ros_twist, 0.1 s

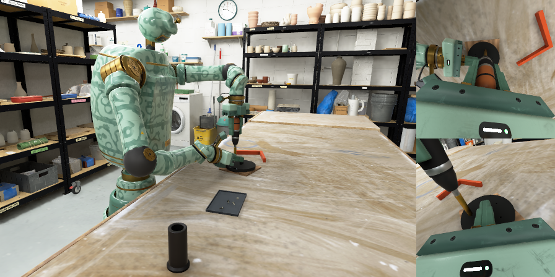R 472 -1 45, 71 65 -29, 68 -74 1, 0. L 446 31 153, 0 0 -100, 71 71 0, 32. Base. Camera 535 -1092 385, -18 96 -23, 98 18 0

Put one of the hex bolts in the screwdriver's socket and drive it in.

right_twist: {linear: {x: 0.000, y: 0.000, z: 0.000}, angular: {x: 0.00, y: 0.00, z: 0.00}}
right_gripper: {position: 0.000}
left_twist: {linear: {x: 0.015, y: 0.009, z: 0.001}, angular: {x: 0.00, y: 0.00, z: 0.00}}
left_gripper: {position: 0.022}
cmd_vel: {linear: {x: 0.000, y: 0.000}, angular: {z: 0.00}}
